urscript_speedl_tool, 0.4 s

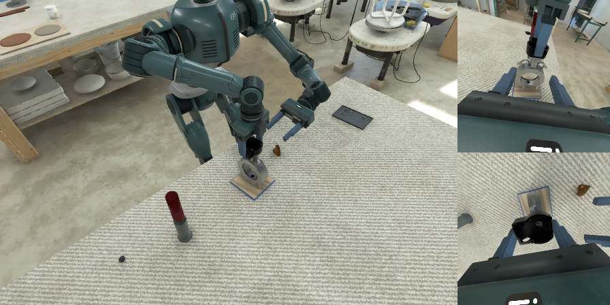R 38 639 628, 0 100 1, 70 0 71, 69. L 133 650 703, -74 31 -59, -62 0 78, 68. Base. Camera 836, -4 73 69, 100 5 0

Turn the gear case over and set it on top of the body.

speedl(in_tool([-0.001, 0.001, -0.004, 0.00, -0.01, 0.00]), a=5) # right
rq_move(67) # right
speedl(in_tool([0.002, 0.003, -0.028, 0.00, 0.00, 0.00]), a=5) # left
rq_move(98) # left
set_base([0.000, 0.000, 0.000])
